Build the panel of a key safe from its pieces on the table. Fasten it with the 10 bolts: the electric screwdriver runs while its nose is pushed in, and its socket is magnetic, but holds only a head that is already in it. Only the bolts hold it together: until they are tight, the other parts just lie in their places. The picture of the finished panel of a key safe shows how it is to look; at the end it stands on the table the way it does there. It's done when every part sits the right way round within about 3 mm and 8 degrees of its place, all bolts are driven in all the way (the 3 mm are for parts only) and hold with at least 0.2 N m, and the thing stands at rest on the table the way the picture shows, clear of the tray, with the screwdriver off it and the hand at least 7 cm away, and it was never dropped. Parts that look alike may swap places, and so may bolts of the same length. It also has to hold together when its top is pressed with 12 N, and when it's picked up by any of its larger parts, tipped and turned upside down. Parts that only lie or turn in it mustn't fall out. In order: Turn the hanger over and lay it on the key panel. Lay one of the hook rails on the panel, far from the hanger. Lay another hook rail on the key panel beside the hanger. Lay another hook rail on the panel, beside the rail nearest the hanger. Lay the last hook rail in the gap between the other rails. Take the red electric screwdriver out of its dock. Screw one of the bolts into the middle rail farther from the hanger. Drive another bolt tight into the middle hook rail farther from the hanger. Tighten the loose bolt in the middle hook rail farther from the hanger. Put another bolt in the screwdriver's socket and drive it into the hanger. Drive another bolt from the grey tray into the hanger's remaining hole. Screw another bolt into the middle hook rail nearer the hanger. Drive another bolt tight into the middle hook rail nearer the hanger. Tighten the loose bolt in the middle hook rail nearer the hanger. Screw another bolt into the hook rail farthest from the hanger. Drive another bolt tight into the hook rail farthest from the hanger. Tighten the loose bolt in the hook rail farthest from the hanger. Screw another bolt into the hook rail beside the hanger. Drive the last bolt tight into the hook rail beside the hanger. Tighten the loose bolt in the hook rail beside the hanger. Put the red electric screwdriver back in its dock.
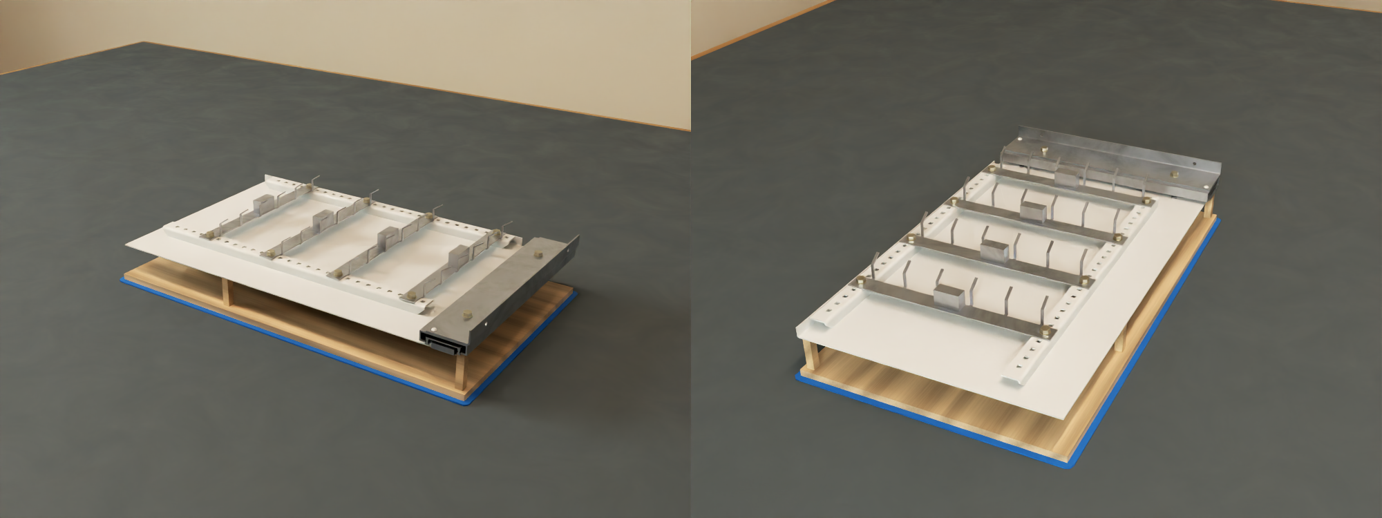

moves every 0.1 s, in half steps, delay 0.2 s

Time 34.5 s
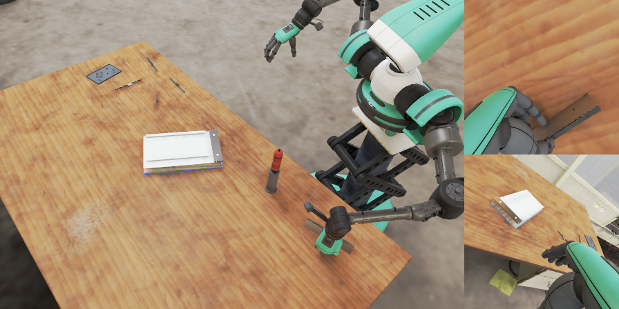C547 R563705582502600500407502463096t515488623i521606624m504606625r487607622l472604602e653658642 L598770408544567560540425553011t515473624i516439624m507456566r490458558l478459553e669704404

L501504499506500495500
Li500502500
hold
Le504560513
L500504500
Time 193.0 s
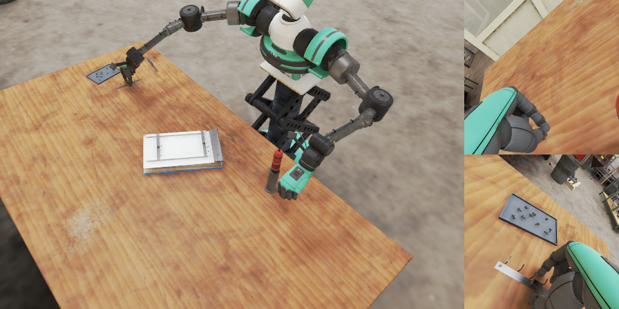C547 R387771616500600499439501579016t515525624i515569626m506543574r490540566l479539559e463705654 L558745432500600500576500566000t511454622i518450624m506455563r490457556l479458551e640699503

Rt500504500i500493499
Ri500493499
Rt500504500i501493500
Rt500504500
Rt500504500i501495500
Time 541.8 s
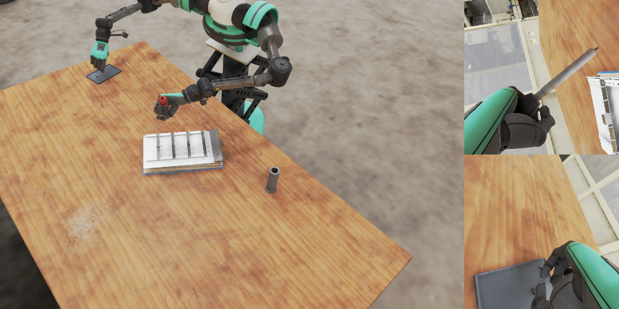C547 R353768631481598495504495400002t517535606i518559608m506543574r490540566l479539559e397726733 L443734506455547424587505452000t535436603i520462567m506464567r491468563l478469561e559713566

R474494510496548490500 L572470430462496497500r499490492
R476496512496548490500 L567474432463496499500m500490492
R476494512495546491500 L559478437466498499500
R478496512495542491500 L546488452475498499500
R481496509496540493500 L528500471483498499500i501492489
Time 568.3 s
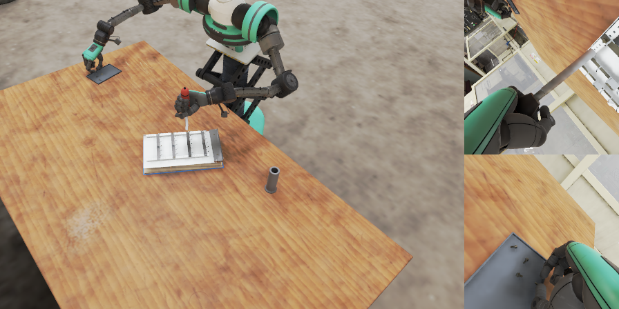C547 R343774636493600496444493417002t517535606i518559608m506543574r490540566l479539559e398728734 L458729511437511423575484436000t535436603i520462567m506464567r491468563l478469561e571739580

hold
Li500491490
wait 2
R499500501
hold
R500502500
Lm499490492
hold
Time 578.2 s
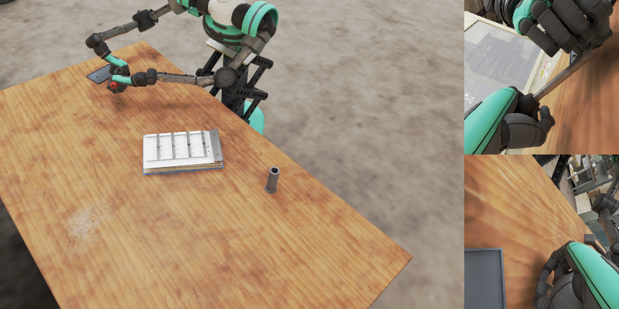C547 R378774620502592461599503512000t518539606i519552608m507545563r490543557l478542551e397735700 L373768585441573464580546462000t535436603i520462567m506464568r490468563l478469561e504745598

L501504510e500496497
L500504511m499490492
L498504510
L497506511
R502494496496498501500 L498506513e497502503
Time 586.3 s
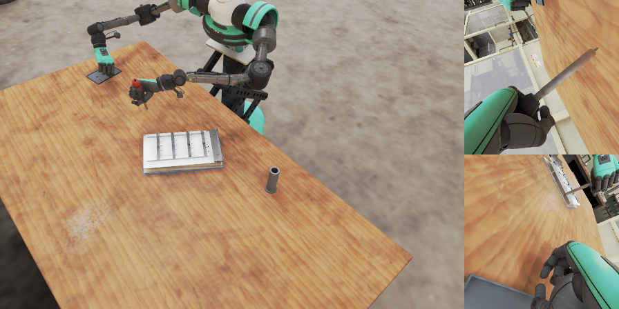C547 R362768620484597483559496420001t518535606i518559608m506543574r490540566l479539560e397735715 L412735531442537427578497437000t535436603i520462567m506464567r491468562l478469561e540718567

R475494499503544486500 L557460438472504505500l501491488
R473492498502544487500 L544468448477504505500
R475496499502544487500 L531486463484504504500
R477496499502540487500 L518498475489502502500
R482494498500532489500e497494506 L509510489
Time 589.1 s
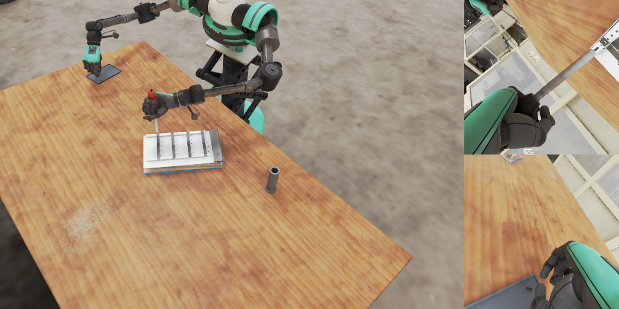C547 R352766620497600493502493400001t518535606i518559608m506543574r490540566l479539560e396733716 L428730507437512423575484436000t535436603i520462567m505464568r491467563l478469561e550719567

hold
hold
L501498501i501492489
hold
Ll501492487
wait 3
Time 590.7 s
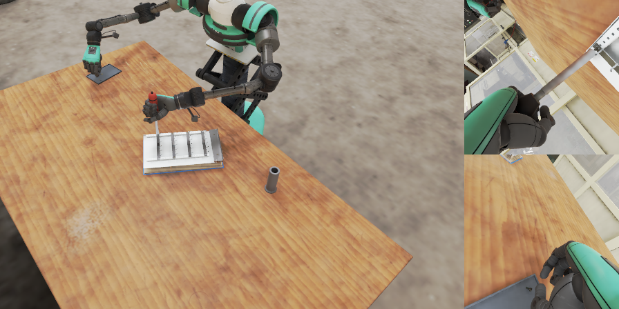C547 R352766620497600493502493400001t518535606i518559608m506543574r490540566l479539560e396733716 L428733507437512423575484436000t535436603i520462567m505464567r490468563l478469561e550721567

Lm500490492
Lr499490494
L499496501
Ll501491488
hold
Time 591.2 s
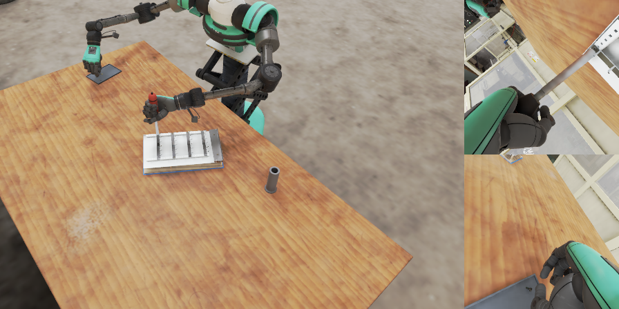C547 R352766620497600493502493400001t518535606i518559608m506543574r490540566l479539560e396733716 L428733507437512423575484436000t535436603i520462567m506464567r491468562l478469561e550722567

hold
L501500501
Lr499489495
L500502500
L501502499i501492489
L499502499l500492487
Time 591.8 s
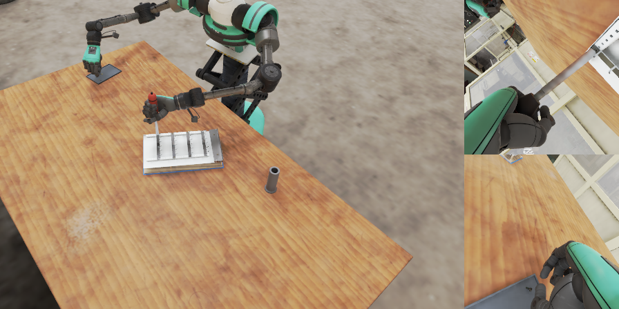C547 R352766620497600493502493400001t518535606i518559608m506543574r490540566l479539560e396733716 L428734507437512423575484436000t535436603i520462567m506464568r491468562l478469561e550722567

L497502497
L499500496
L502500496
L506500497
L507500502
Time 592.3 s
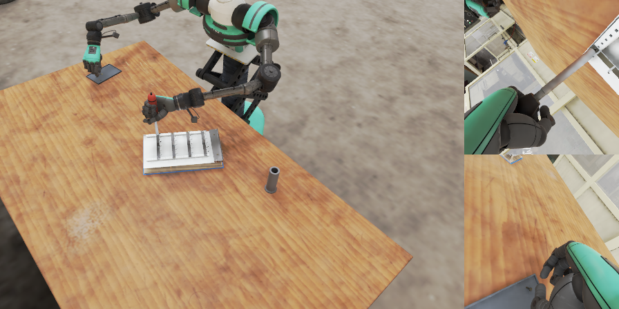C547 R352766620497600493502493400001t518535606i518559608m506543574r490540566l479539560e396733716 L427734506437513423575484436000t535436603i520462567m506464568r491467564l478469561e549722567

L506500503r498490493
L503500506
L500500506r499491492
L497500506
L496500504
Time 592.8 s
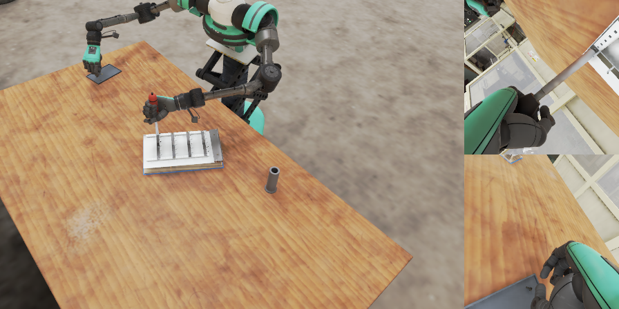C547 R352766620497600493502493400001t518535606i518559608m506543574r490540566l479539560e396733716 L428734507437512423576484436000t535436603i520462568m506464568r490467564l478469561e550722567

L494500503
L496500498
R500500500 L497500497
L502500496501500501500
L503500497
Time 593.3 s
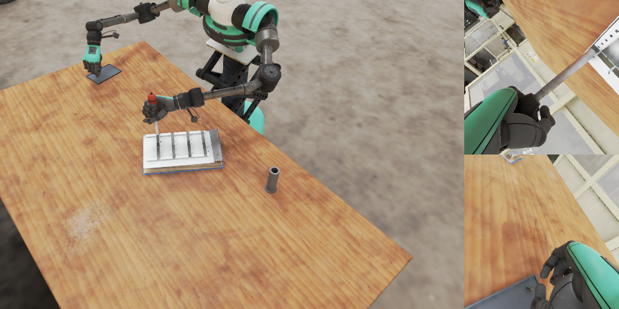C547 R352766620497600493502493400001t518535606i518559608m506543574r490540566l479539560e396733716 L427734507437512423575483436000t535436603i520462567m506464568r491468562l478469561e549722567

L504500499r498490494e504498502
L504500502
Lm499490491
L504500504i500492488
L501500504r499489495
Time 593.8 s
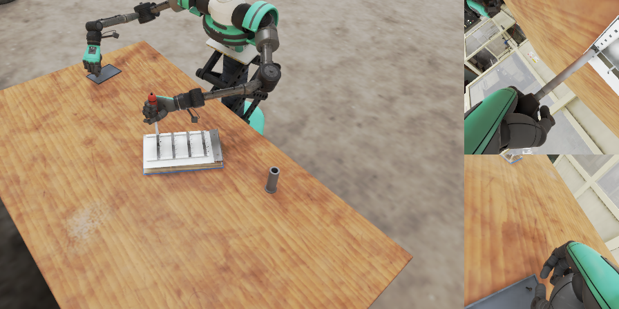C547 R352766620497600493502493400001t518535606i518559608m506543574r490540566l479539560e396733716 L428734506437513423575484436000t535436603i520462568m506464568r491468562l478469561e549722567

L498500504
L497500503
L496500501
L497500500
L499500499m500490492
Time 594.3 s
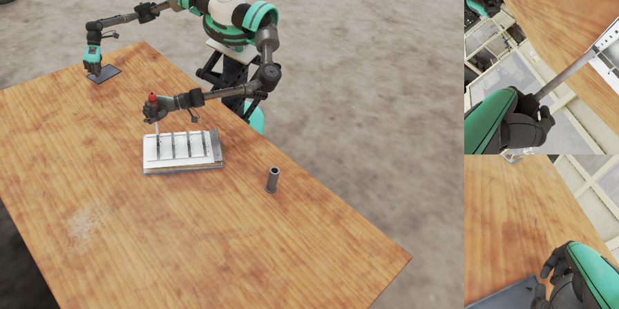C547 R352766620497600493502493400001t518535606i518559608m506543574r490540566l479539560e396733716 L428734507437512423575484436000t535436603i520462567m505464567r491467564l478469561e550722567

L501500499
hold
hold
Lr499490493
L501498501i501492489
hold
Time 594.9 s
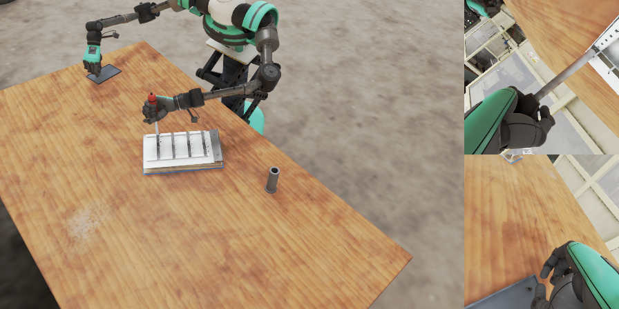C547 R352766620497600493502493400001t518535606i518559608m506543574r490540566l479539560e396733716 L427734507437512423575484436000t535436603i520462567m505464567r491467564l478469561e549722567

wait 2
Lr498490492
L500500500
L500502500
L500504500
L500508500
L500510500r499490492
L500512500
hold
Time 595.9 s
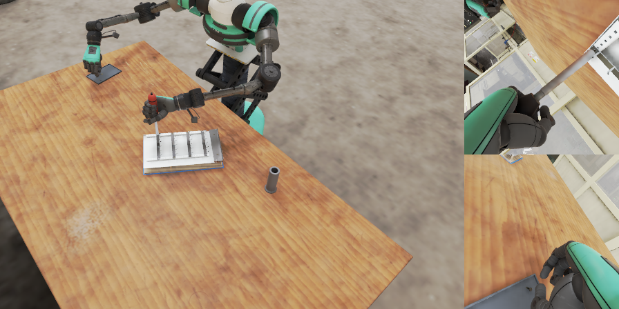C547 R352766620497600493502493400001t518535606i518559608m506543574r490540566l479539560e396733716 L428734507437512423575484436000t535436603i520462567m505464567r490468563l478469561e549722568

L500510500
hold
Lr499490494
hold
hold
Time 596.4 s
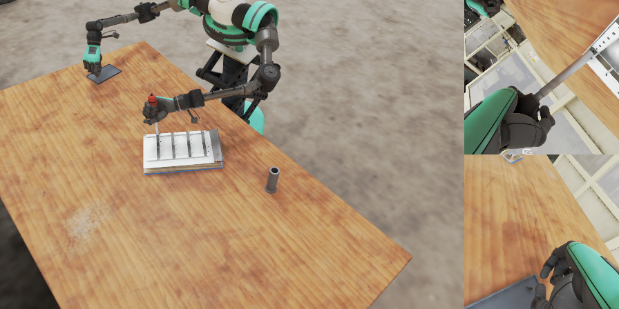C547 R352766620497600493502493400001t518535606i518559608m506543574r490540566l479539560e396733716 L428735506437513423575484436000t535436603i520462567m505464568r491468562l478469561e549722568

hold
Lm500490492
Lr499489495
L500504503
L500500503
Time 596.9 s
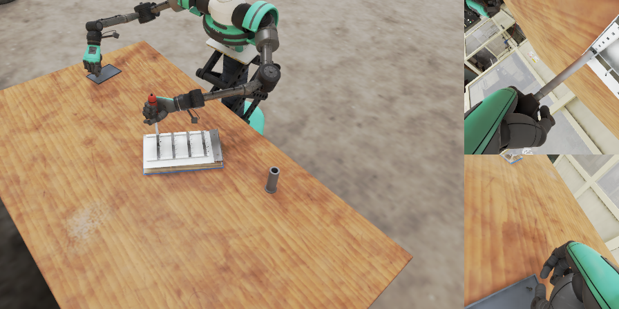C547 R352766620497600493502493400001t518535606i518559608m506543574r490540566l479539560e396733716 L428735506437513423575484436000t535436603i520462567m505464568r491468562l478469561e549722568

hold
hold
L500502500
hold
hold
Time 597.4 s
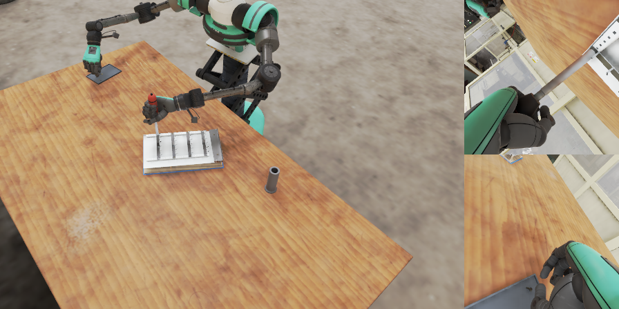C547 R352766620497600493502493400001t518535606i518559608m506543574r490540566l479539560e396733716 L428734506437512423575484436000t535436603i520462567m506464568r491467564l478469561e549722568

L500500500
L500494500
L501488501r498490493
L501480501
L501470501
L501470501
L501474501r499490492e503480494
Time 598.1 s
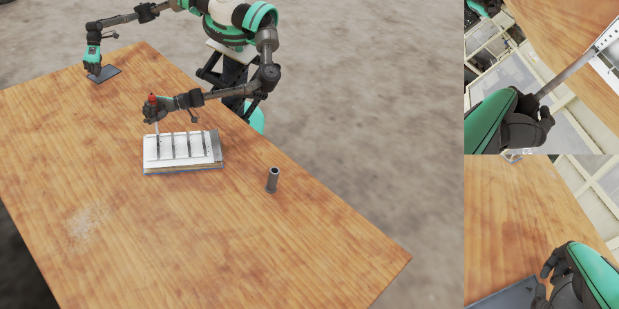C547 R352766620497600493502493400001t518535606i518559608m506543574r490540566l479539560e396733716 L427733506437512423575484436000t535436603i520462567m506464568r491467563l478469561e550721567

L500476500
L500480500
hold
hold
hold
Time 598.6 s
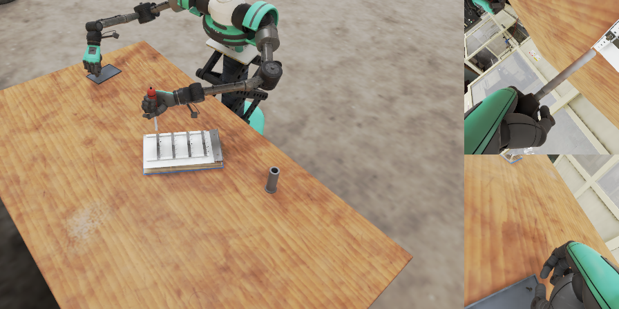C547 R352766620497600493502493400001t518535606i518559608m506543574r490540566l479539560e396733716 L428727506437512423575484436000t535436603i520462567m506464568r491468563l478469561e550718566

hold
hold
hold
hold
Lm500490491
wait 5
Lr499491492
hold
hold
hold
Lm499490492
Lr499490494
hold
hold
hold
Lr498490495
Lm500490492
hold
Lr499489495
hold
hold
hold
hold
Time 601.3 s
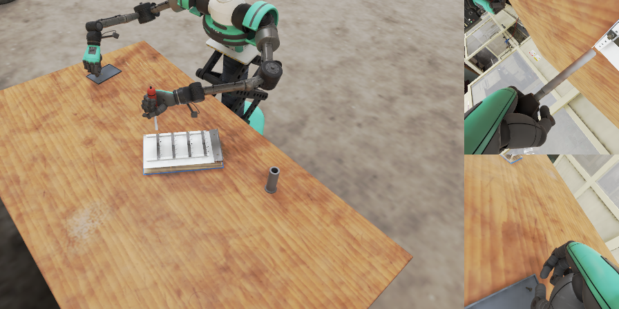C547 R352766620497600493502493400001t518535606i518559608m506543574r490540566l479539560e396733716 L428727506437512423575484436000t535436603i520462567m505464568r491468563l478469561e550717566

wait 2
Lr498490493
hold
R500508500500496500500 Li500492489
R501520499500490500500
R501534499500488500500
R499540499500488500500 Lr499490492
R497536500
R500522500
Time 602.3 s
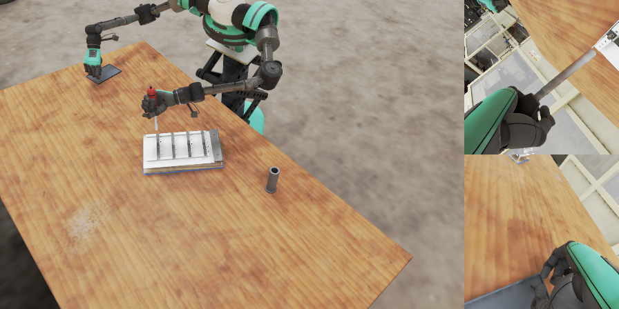C547 R352771619498600493508493401001t518535606i518559608m506543574r490540566l479539560e396734715 L428727506437512423575484436000t535436603i520462567m505464568r490467563l478469561e550717566

R501510501
hold
hold
Li501492489r499490493
Lm500490491
hold
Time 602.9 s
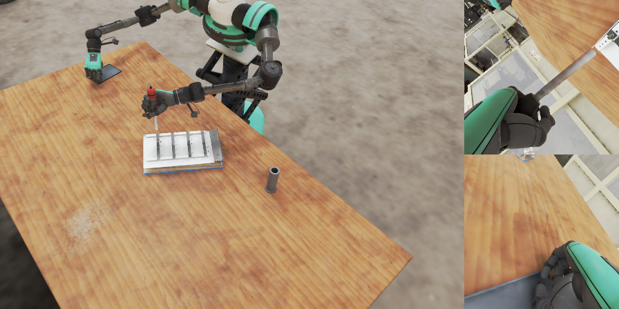C547 R352775619498600493511493401001t518535606i518559608m506543574r490540566l479539560e397736713 L428727506437512423575484436000t535436603i520462567m505464568r491468562l478469561e550717566

R500500503
hold
R500502503 Lr498490494
hold
R501502501 Lr499489495
Rt500504500i500497500 Lr499489495
Rt500505500i500496500
Ri501496500
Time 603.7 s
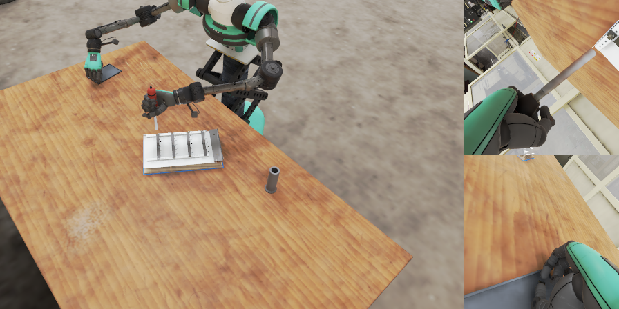C547 R352775620498600493510493401001t518535606i518559608m506543574r490540566l479539560e397736714 L428727506437512423575484436000t535436603i520462567m506464567r491468562l478469561e550717566

Ri501496500
Ri501496500
Rt500502500i500496500
Rt500503500
Rt500499500i499500500
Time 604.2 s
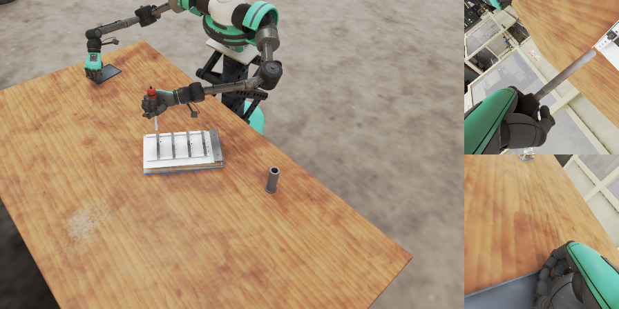C547 R352775620498600493510493401000t518539606i519553608m506543574r490540566l479539560e397736714 L428727506437512423575484436000t535436603i520462567m506464567r491467563l478469561e550717566

Rt500501499i500498499r500500499l500500499
Rt501502498i501497498m500500497r500500497l500500497 Lm500490492
hold
Rm500500497r500500497 Lr498490493
Rt500502499m500500497r500500497l500500498
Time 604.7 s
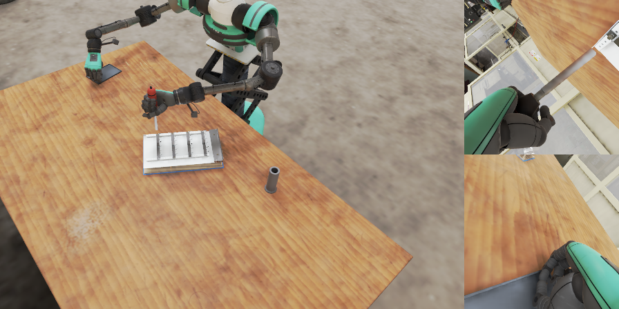C547 R352775620498600493510493401000t518540606i519553608m506543572r490540564l479539558e397736714 L428727506437512423575484436000t535436603i520462567m506464567r491467563l478469561e550717566

Rm500500497l500500498
Rr500501497l500500498 Lm499490492
Rm500501498l500501498
Lr499490492
Rr499501499e515526484
R500498500
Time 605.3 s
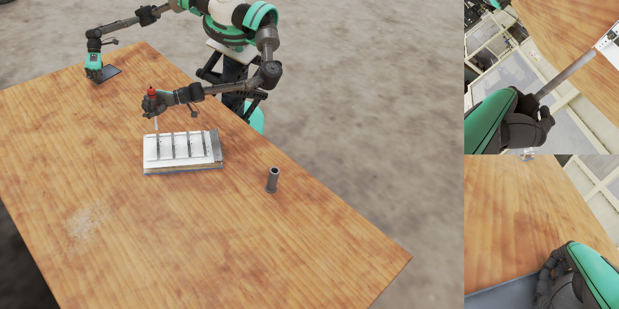C547 R352775620498600493510493401000t518540606i519553608m506543568r491541560l479540554e397736714 L428727506437512423575484436000t535436603i520462567m505464568r490467563l478469561e550717566

R501494501
R501486501
R501478501
R500472500
R500466500 Lr499490494
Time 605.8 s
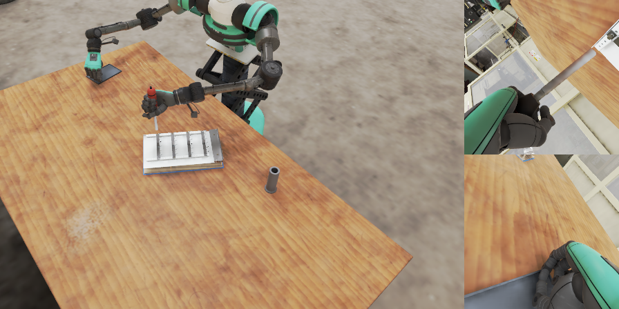C547 R352774620498600493510493401000t518540606i520552608m506544567r490542559l479541554e399739712 L428727506437512423575484436000t535436603i520462567m505464568r491468562l478469561e550717566

R500466500
R500468500
R501476501m500500499
Lm500490492
hold
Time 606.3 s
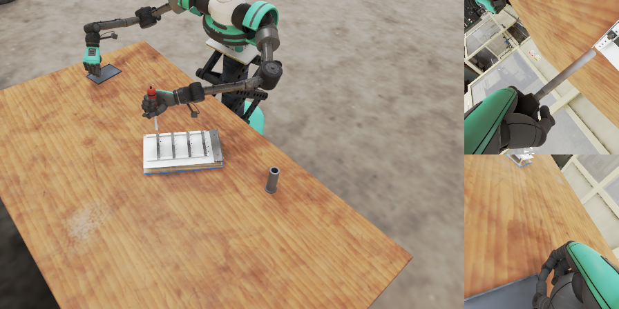C547 R352767620498600493510493401000t518540606i520552608m506544567r490542559l479541554e398737712 L428727506437512423575484436000t535436603i520462567m505464568r491468562l478469561e550717566

Lr498489495
hold
hold
Li500492489m500490491
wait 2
Lr499490493
R503500500500492503500 L501494501
R510500499500482506500 L501488501
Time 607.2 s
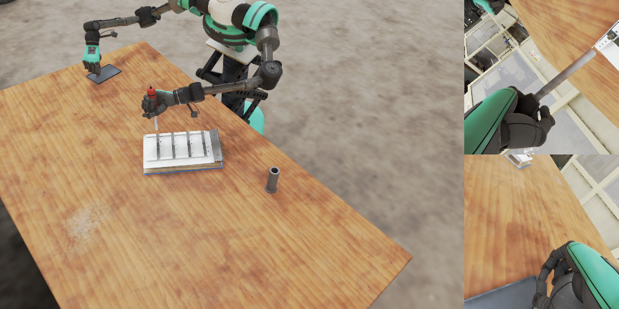C547 R352766620498600493511493401000t518540606i520552608m506544566r490542559l479541554e397736712 L428727506437512423575484436000t535436603i520462567m506464567r490467564l478469561e550717566

R518502499500470508500 L491486511506500497500
R527504500500458511500 L476492527513498496500
R531506501500448511500 L460504548521496494500e481452491
R533508500498444513500 L450522566529494492500i501492489
R533508500495444513500 L444532574533494494500
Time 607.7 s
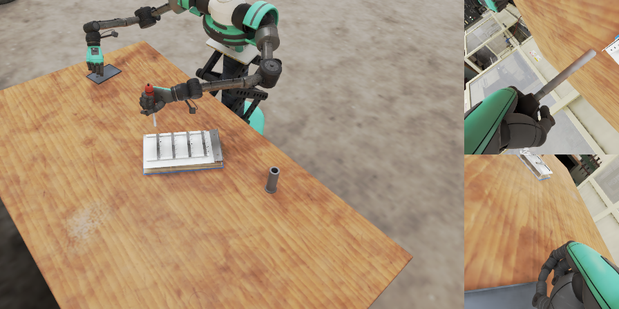C547 R356766619493599492534494406000t518540606i520552608m506544566r490542559l479541554e397736710 L425725510438517423575486436000t535436603i520462567m506464567r491467563l478469561e549715566

R534508498495444513500 L441536577536494494500
R534506498494442511500 L438536577536494494500
R533504500493442510500 L438536577537492496500r499490492
R532504503491444511500 L439536576535492497500m500490492
R532506503491444511500 L442534576535494500500l501491488
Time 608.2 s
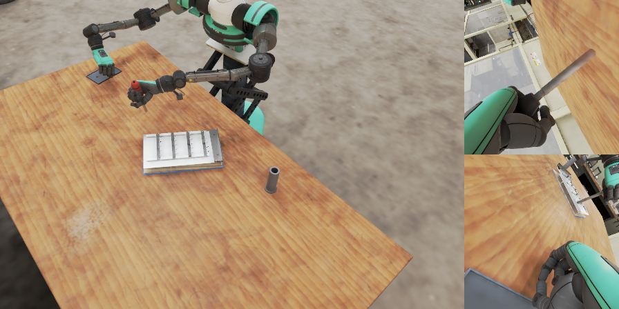C547 R363768619488598484572497431000t518540606i520552608m506544566r490542559l479541554e397736706 L411734526442538428578498437000t535436603i520462567m506464567r491467563l478469561e539708565

R534506501490444510500 L444536574534494501500
R533506500490444507500 L444538572535494503500
R531508501488444505500 L441538572534496504500
R530508500487446504500 L439538573534496504500
R525512501489452502500 L439538573534494507500
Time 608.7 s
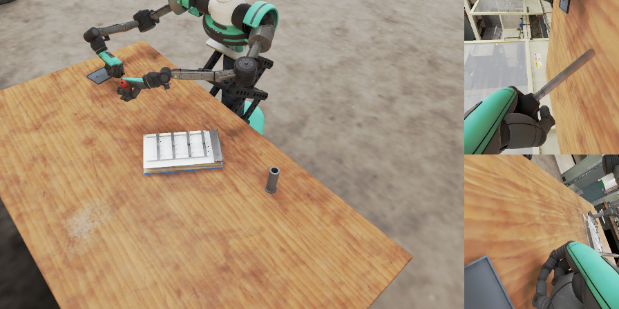C547 R372770619493595469598501478000t518540606i520552608m506544566r490542559l479541554e398736702 L395746547447560441581518445000t535436603i520462567m506464567r491467563l479469561e525716569

R521514499491460503500 L439538573532494508500
R514514500494474503500 L441538574532494508500m499490492
R506512500499488501500 L441540574532496511500
R501510501 L451540570527496511500r499491492
L464534561518496508500
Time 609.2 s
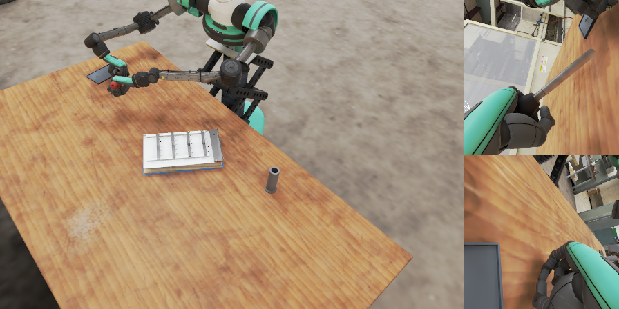C547 R377773618502592460599503511000t518540606i520552608m506544566r490542559l479541554e398737697 L381756564445571456582535455000t535436603i520462567m506464567r491467563l479469561e511725579

L478526550510498505500
L489518541
L496514531l500492487
L498510524
L500504514
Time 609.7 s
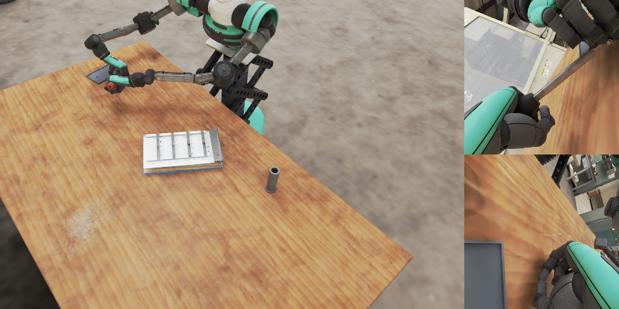C547 R377774618503592461599503512000t518540606i520552608m506544566r490542559l479541554e398737697 L372764579442574465581546463000t535436603i520462567m505464568r491468562l478469561e504734589

hold
R501496501 Lr499490494
hold
hold
Lr498490494
